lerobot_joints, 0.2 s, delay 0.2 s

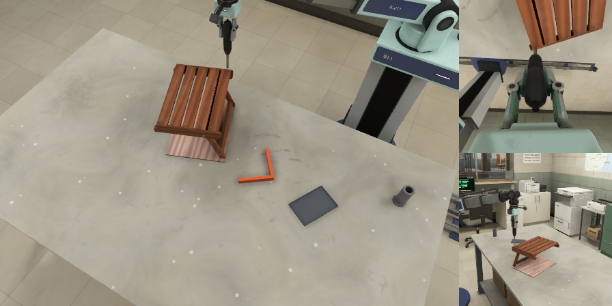R joints 53 104 144 144 -1 -104 -59, 487 -580 364, 0 0 -100, 11 -99 0, 30. Torso joints 675. Base. Camera 1379 -60 1177, -48 -27 -83, -50 87 0
{"j1.pos": 52.8, "j2.pos": 104.5, "j3.pos": 143.8, "j4.pos": 143.9, "j5.pos": -0.9, "j6.pos": -104.3, "j7.pos": -59.0, "grip.pos": 31, "t1.pos": 675.0, "forward.pos": 0.0, "left.pos": 0.0, "turn_left.pos": 0.0}

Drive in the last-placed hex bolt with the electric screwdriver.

{"j1.pos": 52.7, "j2.pos": 104.1, "j3.pos": 143.5, "j4.pos": 143.6, "j5.pos": -0.9, "j6.pos": -104.3, "j7.pos": -59.1, "grip.pos": 20, "t1.pos": 675.1, "forward.pos": 0.0, "left.pos": 0.0, "turn_left.pos": 0.0}
